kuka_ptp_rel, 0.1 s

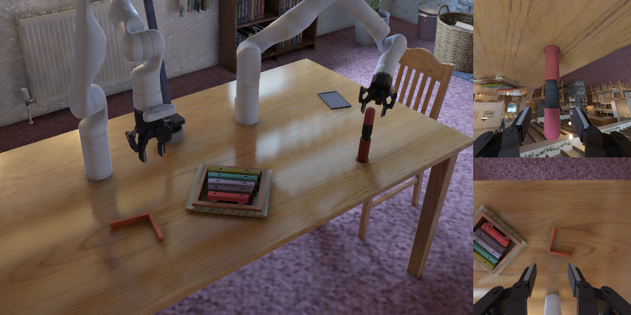R joints 21 15 26 92 -7 75 7, 469 -326 301, 0 0 -100, 0 -100 0, 48. L joints -55 53 2 81 -52 87 -39, 506 566 169, 44 -75 -50, 86 50 0, 62. Camera 1621 -916 1126, -66 51 -55, 60 80 2

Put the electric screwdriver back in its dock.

END
